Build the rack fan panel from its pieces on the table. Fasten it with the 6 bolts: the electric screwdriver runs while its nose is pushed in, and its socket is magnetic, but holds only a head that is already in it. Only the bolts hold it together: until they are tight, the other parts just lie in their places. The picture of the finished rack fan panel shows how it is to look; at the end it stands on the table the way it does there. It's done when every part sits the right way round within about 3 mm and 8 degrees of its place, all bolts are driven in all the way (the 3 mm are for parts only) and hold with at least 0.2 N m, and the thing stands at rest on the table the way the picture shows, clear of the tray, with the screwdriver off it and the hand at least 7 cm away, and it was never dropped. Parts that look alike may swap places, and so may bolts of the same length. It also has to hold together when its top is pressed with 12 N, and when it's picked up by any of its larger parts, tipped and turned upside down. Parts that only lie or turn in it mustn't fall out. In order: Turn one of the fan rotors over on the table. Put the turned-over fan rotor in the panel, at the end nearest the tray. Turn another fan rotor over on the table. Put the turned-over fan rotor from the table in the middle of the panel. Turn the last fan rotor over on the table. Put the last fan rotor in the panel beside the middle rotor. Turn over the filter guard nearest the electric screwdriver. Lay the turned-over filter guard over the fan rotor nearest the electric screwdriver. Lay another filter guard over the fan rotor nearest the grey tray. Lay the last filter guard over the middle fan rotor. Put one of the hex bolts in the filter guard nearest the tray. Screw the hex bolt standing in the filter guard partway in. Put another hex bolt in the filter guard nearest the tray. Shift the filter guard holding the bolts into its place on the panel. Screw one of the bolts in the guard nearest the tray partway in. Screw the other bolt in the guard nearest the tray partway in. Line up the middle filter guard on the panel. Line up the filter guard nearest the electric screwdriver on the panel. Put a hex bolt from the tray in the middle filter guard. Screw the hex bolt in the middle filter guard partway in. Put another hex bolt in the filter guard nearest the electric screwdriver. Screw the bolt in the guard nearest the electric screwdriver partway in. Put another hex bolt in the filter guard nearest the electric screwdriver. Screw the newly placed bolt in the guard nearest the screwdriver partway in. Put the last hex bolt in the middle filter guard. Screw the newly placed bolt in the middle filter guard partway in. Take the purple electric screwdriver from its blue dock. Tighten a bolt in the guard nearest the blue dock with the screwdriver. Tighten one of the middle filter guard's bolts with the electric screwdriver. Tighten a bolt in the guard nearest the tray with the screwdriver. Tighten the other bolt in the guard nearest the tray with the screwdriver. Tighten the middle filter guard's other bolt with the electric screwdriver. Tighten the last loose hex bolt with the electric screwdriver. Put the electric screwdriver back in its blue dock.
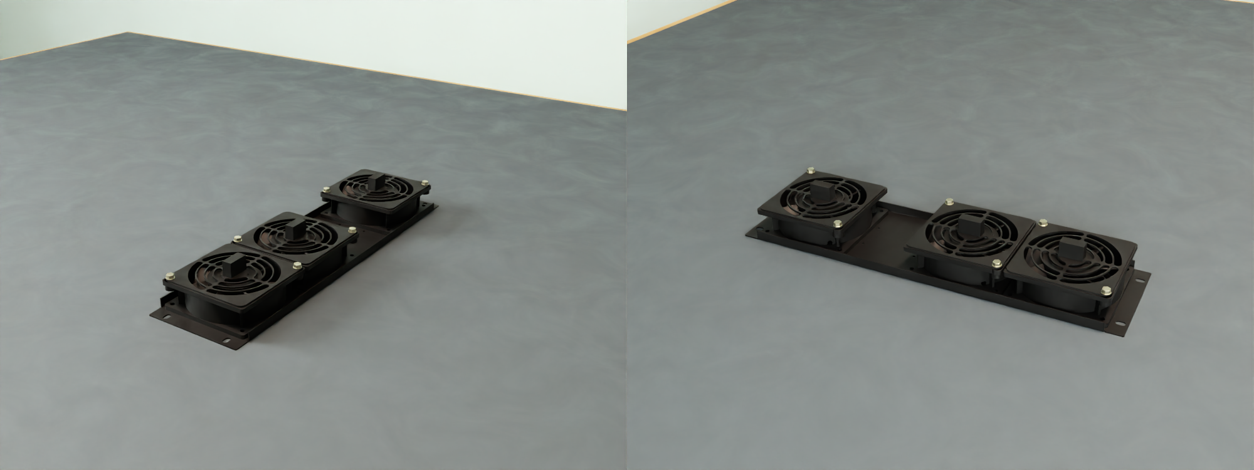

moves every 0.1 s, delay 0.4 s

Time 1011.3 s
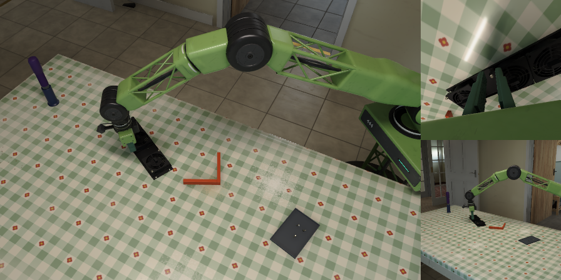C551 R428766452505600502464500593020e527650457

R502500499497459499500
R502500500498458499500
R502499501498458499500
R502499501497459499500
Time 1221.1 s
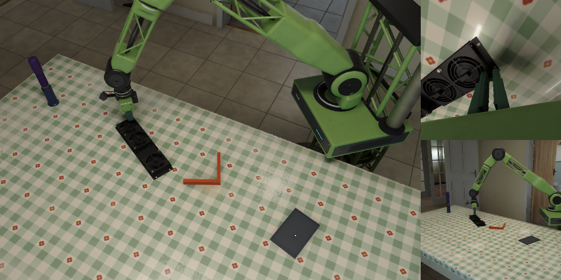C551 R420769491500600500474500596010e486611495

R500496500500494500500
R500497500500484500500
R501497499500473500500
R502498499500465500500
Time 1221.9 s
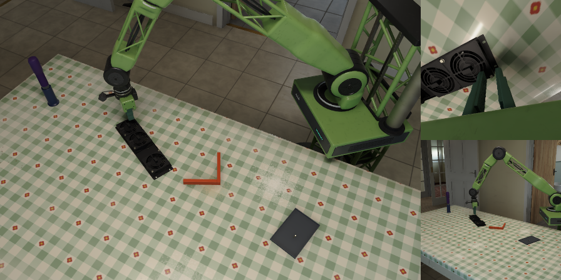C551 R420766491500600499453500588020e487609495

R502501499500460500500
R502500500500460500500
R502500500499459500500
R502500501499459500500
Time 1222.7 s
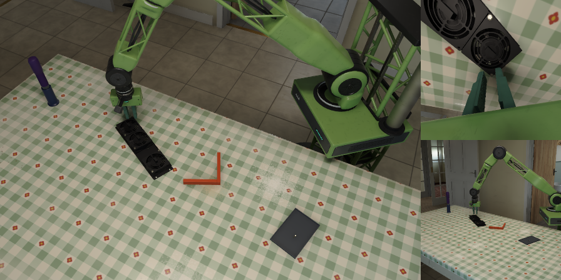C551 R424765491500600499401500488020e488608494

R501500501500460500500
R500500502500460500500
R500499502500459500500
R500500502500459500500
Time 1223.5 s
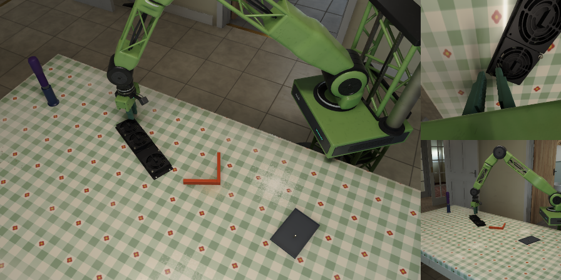C551 R425765493501600499469500405020e488608495

R499500501500459500500
R498500500500460500500
R499500500500460500500
R499500500500459500500
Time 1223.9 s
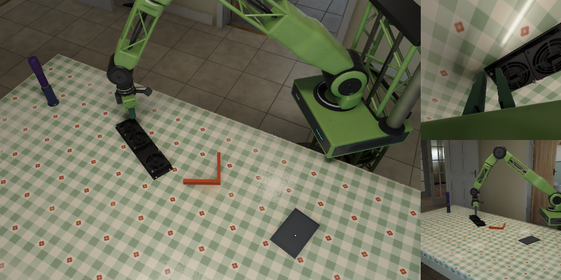C551 R424765494502600500536499407020e488608495

R499500500500459500500
R499500500500460500500
R500500500500460500500
R500500499500459500500
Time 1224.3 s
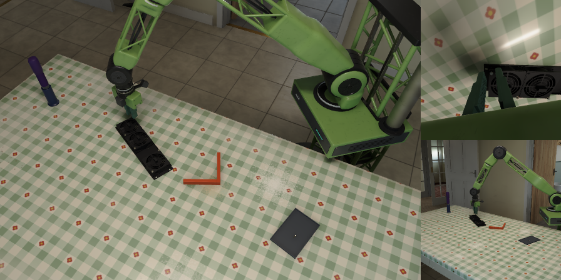C551 R423765495502600500583499444020e488608496

R500500499500459500500
R500499500500460500500
R500499500500460500500
R499500499500460500500
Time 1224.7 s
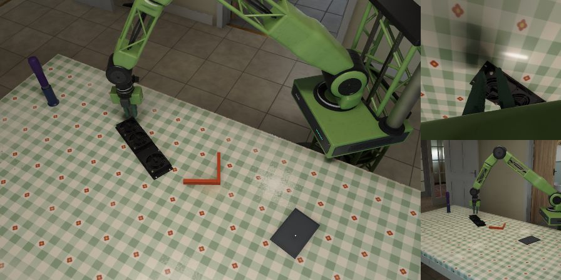C551 R422765494501600501600499501020e488608496

R500500499500463500500
R501501500500469500500
R501501500500481500500
R500500500500493500500
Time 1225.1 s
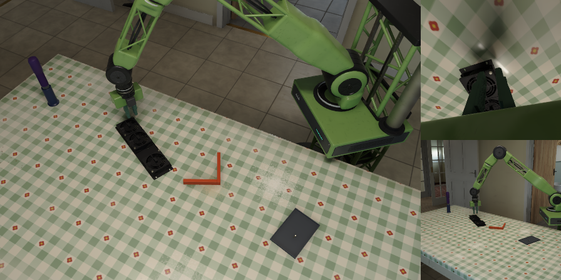C551 R421765494501600501581499558020e488608495

hold
hold
hold
hold
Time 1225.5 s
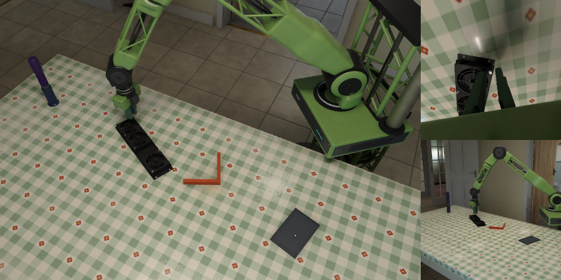C551 R421765493500600501548499587020e488608495

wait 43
R500500500500499500495
R500501500
R499503500
R499504500
R500504500500500500497
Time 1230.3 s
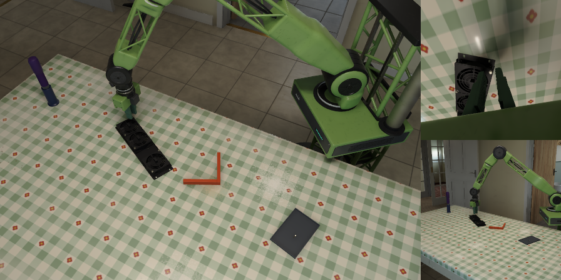C551 R421765493500600501548499588020e488608495

R500503501
R499503501
R499503501
hold
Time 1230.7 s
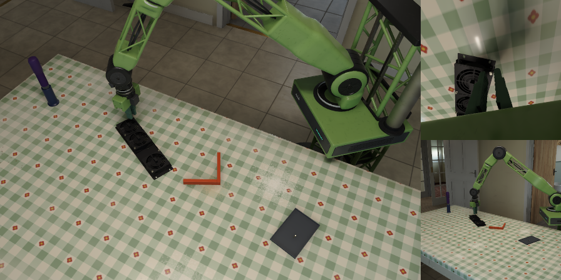C551 R421766493500600501547499588015e487609495

R501501500
hold
hold
hold
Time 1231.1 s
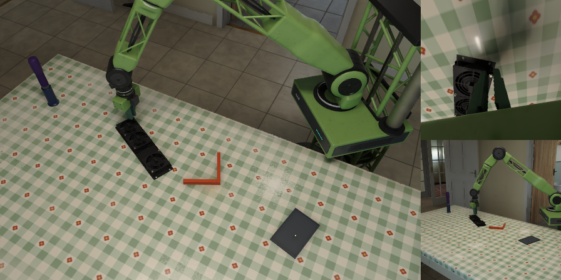C551 R421768493500600501547499588012e487610495

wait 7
R500500499
hold
hold
hold
hold
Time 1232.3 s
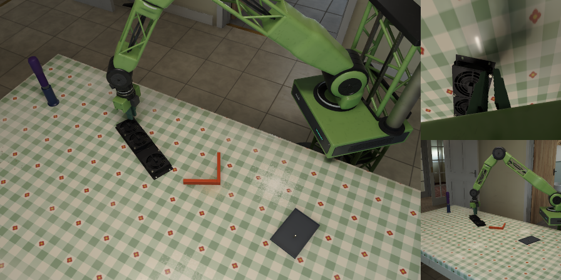C551 R421768493500600501547499588012e487610495

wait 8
R500500500500500500488
hold
hold
hold
hold
hold
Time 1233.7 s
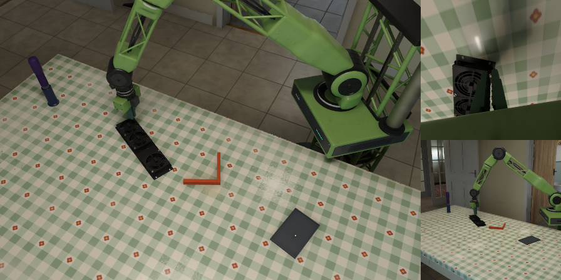C551 R421768493500600501547499588006e487610495

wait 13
R500501500
hold
R500502500500506500500
R500502500500515500500
R500502501500526500500
R500502501500535500500
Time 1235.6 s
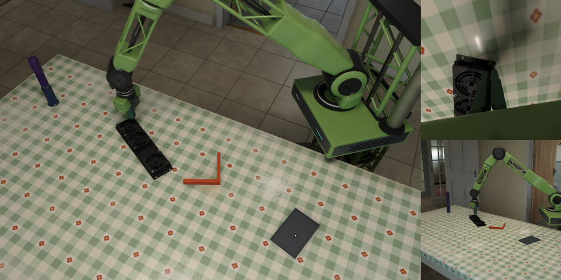C551 R421768493500600501547499588004e487610495

R500502501500540500500
R500503501500541500500
R500503500500541500500
R500503500500542500500
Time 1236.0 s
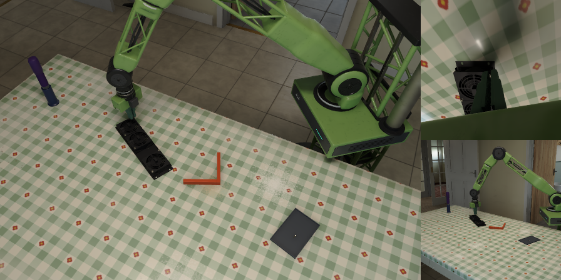C551 R421768493500600501570499572004e487610495

R500503501500542500500
R500503501500542500500
R500503501501543500500
R500502501501541500500
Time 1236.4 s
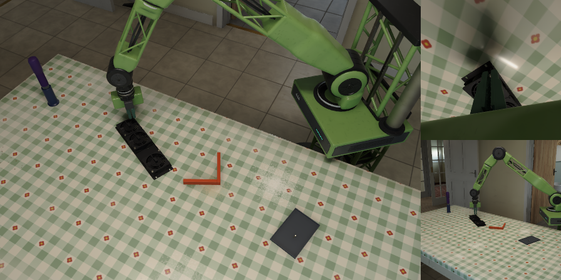C551 R422768494501600501598499520004e487610495

R500502501500534500500
R500502501500524500500
R500502501500513500500
hold
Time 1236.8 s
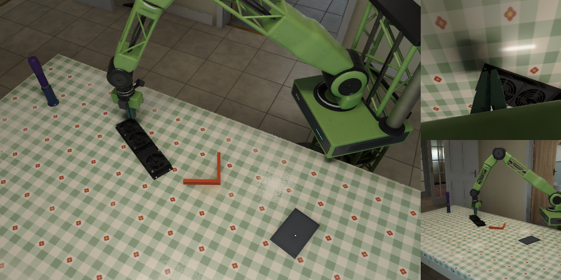C551 R422768494501600501591499459004e487610495

hold
hold
hold
hold
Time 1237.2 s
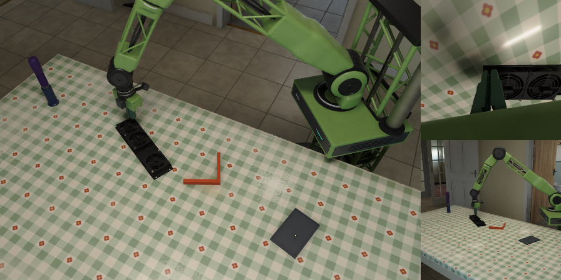C551 R423768494501600500576499434004e487610495

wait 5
R500502501501501500500
R500502501501509500500
R500502501500520500500
R500502501500531500500
R500502501500538499500
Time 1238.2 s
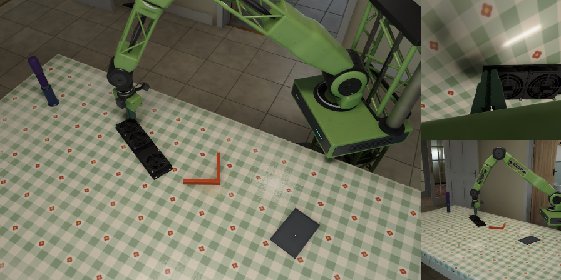C551 R423768494501600500575499434004e487610496

R500502500500541499500
R500502500500542500500
R500501500501543500500
R500501500500543500500
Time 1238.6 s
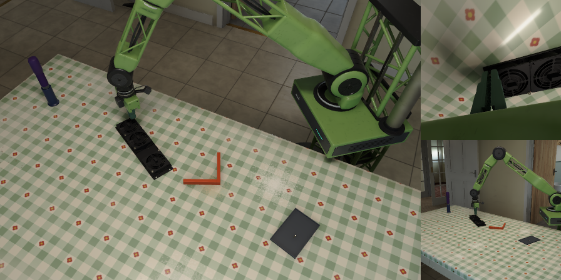C551 R423768494501600500549499413004e487610495

R500501500500542500500
R500501500500542500500
R500501500500542499500
R500501500500542500500
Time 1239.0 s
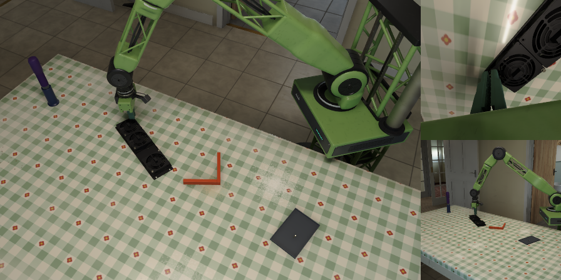C551 R424768494501600499488500401004e487610495

R500501500500542500500
R500502500500542500500
R500502500500542500500
R500502500500542500500
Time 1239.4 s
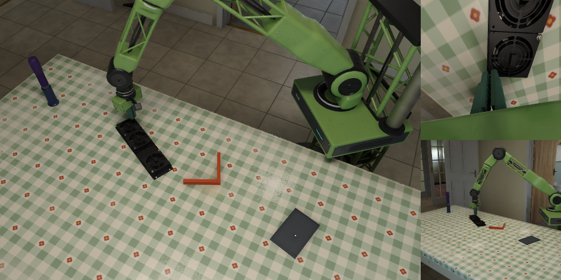C551 R424768493501600499433500426004e487610495

R500502500499542500500
R500502500500542500500
R499502500500542500500
R499502500500542500500
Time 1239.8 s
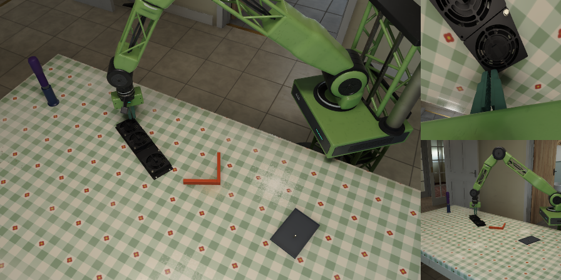C551 R423768492500600499402500480004e487610495

R499502500499542500500
R499502500500542500500
R499502500500541500500
R499502500500539500500
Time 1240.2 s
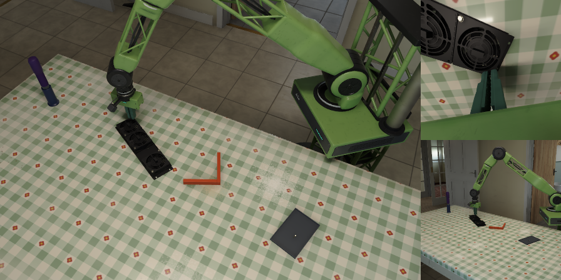C551 R423768492500600499409500541004e487610495

R499502500500533500500
R499502500500523500500
R499502500500512501500
hold
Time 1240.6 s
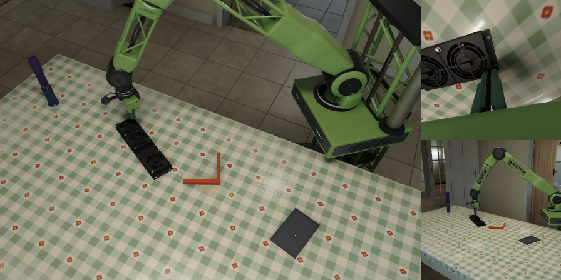C551 R422768492500600500450500586004e487610495

R500502500500500500500
hold
hold
hold
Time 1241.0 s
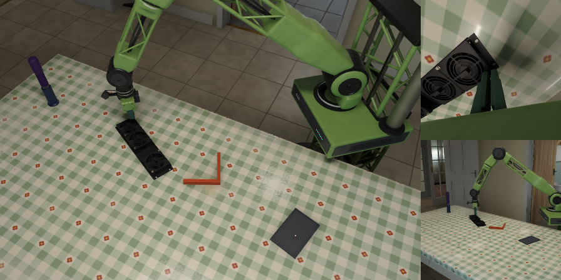C551 R422768492500600500476500597004e487610495

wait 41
R500501500
hold
hold
R499500500500499500514
R499500500500499500505
hold
hold
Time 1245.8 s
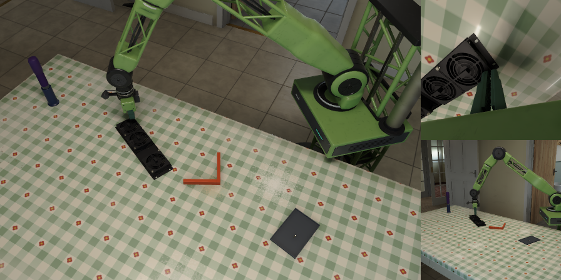C551 R422768492500600500477500597004e487610495

hold
hold
hold
hold
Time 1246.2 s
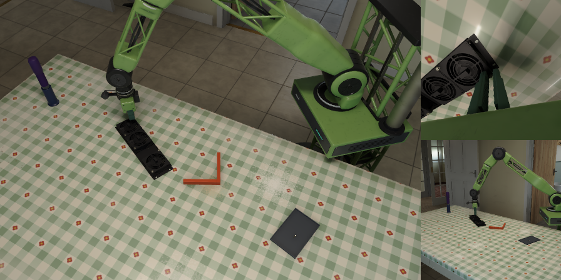C551 R421768492500600500476500597011e486610495

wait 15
R500497500
R500488500
R499480495498499500500
R497479482494497500500
R494483469489495500500
R493487458484493501500
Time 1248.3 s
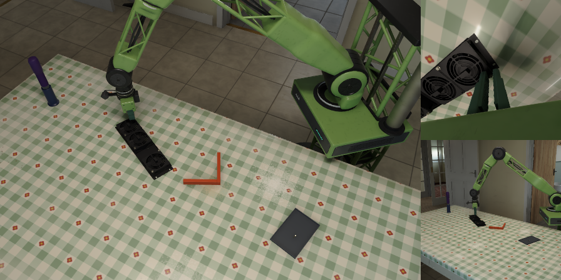C551 R421768492500600500476500597011e487610495

R492489451481492503520
R490492448480492504500
R488493448480492505500
R488494449479492507500
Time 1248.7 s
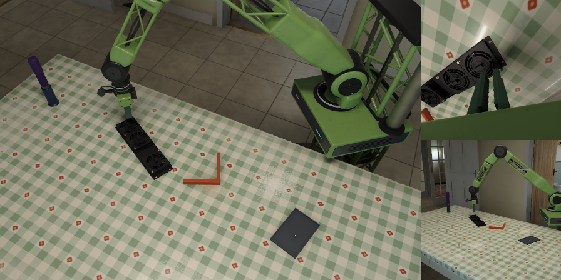C551 R420759485500600491472508596011e490605494

R489494449479493509500
R489496449480494511500
R489498448482495513500
R490499448483496515500
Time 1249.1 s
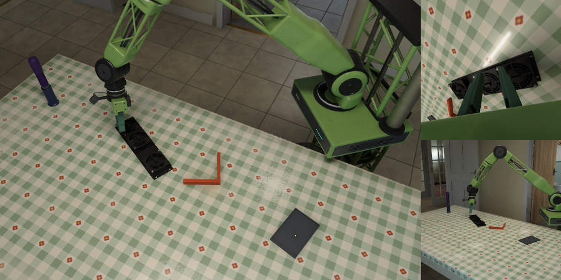C551 R416755464497593465460531586031e489607492

R491500447484497516500
R490503447487499517500
R488504447489500519500
R488505448491501520500
